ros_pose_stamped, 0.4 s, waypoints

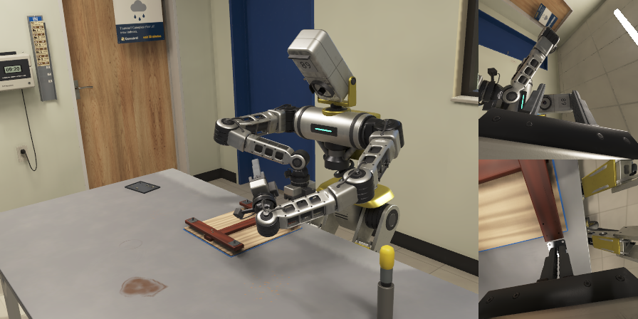R 235 -5 825, 0 0 -100, -100 8 0, 6. L 472 40 1067, -53 -71 46, 50 17 85, 50. Base. Camera 1451 1092 1529, -62 -73 -29, -75 66 -5
right_pose: {position: {x: 0.2350, y: -0.0055, z: 0.8246}, orientation: {x: 0.679, y: -0.734, z: 0.000, w: 0.002}}
right_gripper: {position: 0.0057}
left_pose: {position: {x: 0.4723, y: 0.0402, z: 1.0666}, orientation: {x: 0.511, y: -0.090, z: -0.390, w: 0.761}}
left_gripper: {position: 0.0499}
base: {forward: 0.0000, left: 0.0000, turn_left: 0.000}

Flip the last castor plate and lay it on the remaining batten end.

right_pose: {position: {x: 0.2354, y: -0.0198, z: 0.8222}, orientation: {x: 0.679, y: -0.734, z: 0.000, w: 0.002}}
right_gripper: {position: 0.0000}
base: {forward: -0.0001, left: 0.0000, turn_left: 0.000}
